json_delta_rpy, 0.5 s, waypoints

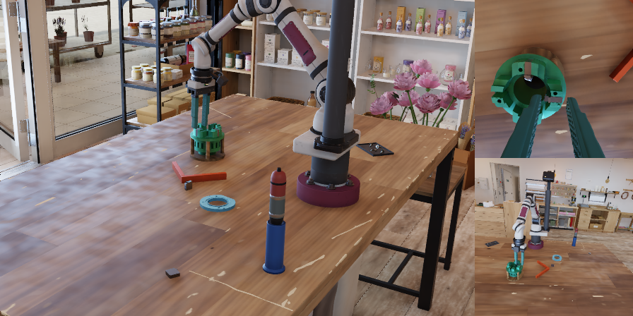R 458 -56 116, 5 -1 -100, 21 98 0, 32. Camera -580 1514 665, 47 -82 -33, -86 -51 3

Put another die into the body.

{"arm": {"position": {"x": -27.3, "y": 61.5, "z": 31.5}, "rotation": {"roll": 0.4, "pitch": 0.1, "yaw": 0.0}, "grip": 0.46}}
